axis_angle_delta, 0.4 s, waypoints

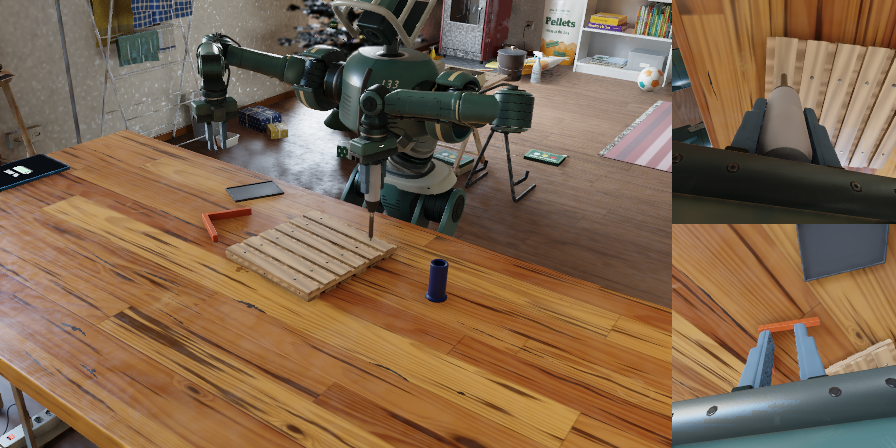R 386 -301 944, 0 1 -100, -88 47 1, 23. L 326 155 932, 0 1 -100, 97 -25 0, 37. Base. Camera 1589 964 1592, -72 -52 -45, -59 80 2

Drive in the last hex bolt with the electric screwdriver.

right position: 0.0 0.0 0.0
left position: 0.2 0.0 -0.2; rotation: -0.29 -0.88 -0.38 0.1; gripper: 0.0
